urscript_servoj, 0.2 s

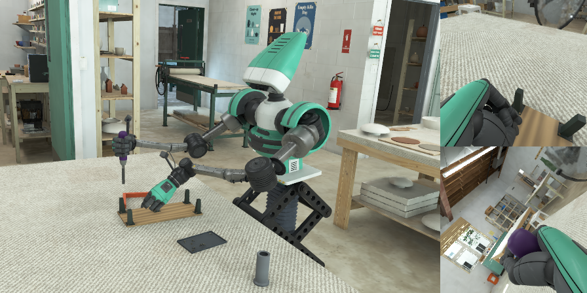R joints 52 19 -17 63 119 -61 10, 640 -74 298, -27 96 12, 96 26 9, 0, tips 35 62 104, 20 35 72, 5 36 68, -9 32 63, -22 31 60. L joints 71 20 -87 89 12 -74 140, 610 -28 64, 45 -45 -77, -71 -70 0, 0, tips 21 -44 81, 17 -47 124, 6 -43 74, -10 -40 66, -22 -39 60. Torso joints 228. Base. Camera 1071 1362 686, -47 -84 -25, -88 48 5
servoj([0.9148, 0.3252, -0.2993, 1.0949, 2.0752, -1.0693, 0.1741]) # right
rq_move(255) # right
set_thumb([0.035, 0.062, 0.104]) # right
set_index([0.020, 0.035, 0.072]) # right
set_middle([0.005, 0.036, 0.068]) # right
set_ring([-0.009, 0.032, 0.063]) # right
set_little([-0.022, 0.031, 0.060]) # right
servoj([1.2432, 0.3448, -1.5227, 1.5555, 0.2163, -1.2872, 2.4467]) # left
rq_move(255) # left
set_thumb([0.021, -0.044, 0.081]) # left
set_index([0.017, -0.047, 0.124]) # left
set_middle([0.006, -0.043, 0.074]) # left
set_ring([-0.010, -0.040, 0.066]) # left
set_little([-0.022, -0.039, 0.060]) # left
set_torso([0.228])
set_base([0.000, 0.000, 0.0000])

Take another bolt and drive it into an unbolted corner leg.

servoj([0.9126, 0.3232, -0.2983, 1.0845, 2.0741, -1.0755, 0.1601]) # right
set_thumb([0.034, 0.065, 0.102]) # right
set_index([0.022, 0.045, 0.055]) # right
set_middle([0.006, 0.045, 0.056]) # right
set_ring([-0.010, 0.044, 0.054]) # right
set_little([-0.022, 0.042, 0.048]) # right
set_index([0.017, -0.048, 0.125]) # left
set_base([0.000, 0.000, 0.0001])
